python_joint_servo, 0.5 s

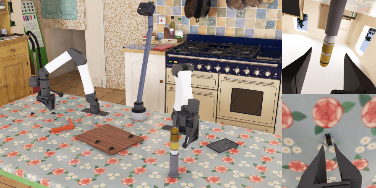R joints -60 12 111 56 90 21, 215 -530 795, 1 -2 -100, 99 16 1, 24. L joints -38 0 151 -57 55 -1, 439 470 892, 100 5 -4, -5 100 -1, 75. Camera 1764 1012 1600, -83 -47 -32, -49 87 -1
right.servo_j([-1.039, 0.206, 1.940, 0.973, 1.569, 0.375])
right.gripper.move(0.024)
left.servo_j([-0.658, -0.007, 2.628, -1.001, 0.960, -0.017])
left.gripper.move(0.075)

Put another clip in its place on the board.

right.servo_j([-1.027, 0.201, 1.972, 0.945, 1.583, 0.394])
